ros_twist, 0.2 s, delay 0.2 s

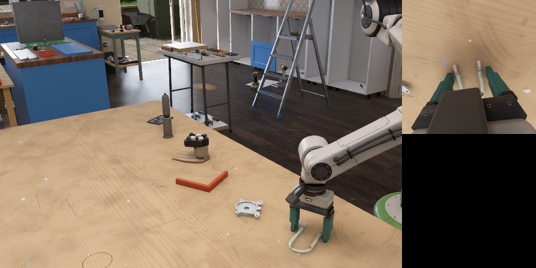R 699 129 13, 0 0 -100, -40 91 1, 78. Base. Camera 1373 788 645, -45 -82 -36, -87 49 -4

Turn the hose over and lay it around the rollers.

twist: {linear: {x: 0.002, y: 0.002, z: -0.002}, angular: {x: 0.00, y: 0.00, z: 0.00}}
gripper: {position: 0.038}
cmd_vel: {linear: {x: 0.000, y: 0.000}, angular: {z: 0.00}}
